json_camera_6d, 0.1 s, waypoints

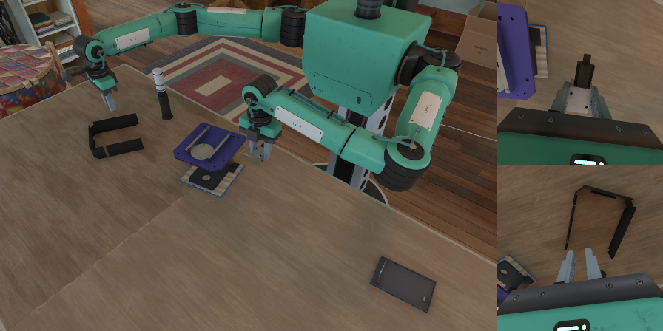R -476 -208 1201, 2 70 71, -67 -52 53, 18. L 34 -37 1020, 2 71 70, 85 36 -39, 35. Base. Camera 883, -2 -71 -70
{"right": {"position": [-0.476, -0.208, 1.201], "rotation": [-0.739, 0.490, -0.462, -0.673, -0.516, 0.529], "gripper": 0.018}, "left": {"position": [0.034, -0.037, 1.020], "rotation": [0.533, -0.603, 0.594, 0.846, 0.361, -0.393], "gripper": 0.035}, "base": [0.000, 0.000, 0.000]}

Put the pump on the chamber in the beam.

{"right": {"position": [-0.495, -0.138, 1.222], "rotation": [-0.897, 0.323, -0.300, -0.441, -0.630, 0.639], "gripper": 0.018}, "left": {"position": [-0.036, -0.062, 1.046], "rotation": [0.538, -0.598, 0.594, 0.843, 0.368, -0.393], "gripper": 0.025}, "base": [0.000, 0.000, 0.000]}
